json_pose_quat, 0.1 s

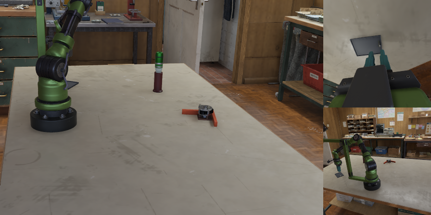R 61 445 81, -1 2 -100, -48 -88 -1, 20. Camera -49 -1558 633, 27 90 -34, 96 -27 5
{"arm": {"position": [0.061, 0.445, 0.081], "rotation": [0.010, -0.969, 0.246, 0.009], "gripper": 0.020}}

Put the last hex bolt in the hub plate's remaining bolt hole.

{"arm": {"position": [0.044, 0.443, 0.058], "rotation": [-0.003, -0.973, 0.229, 0.003]}}
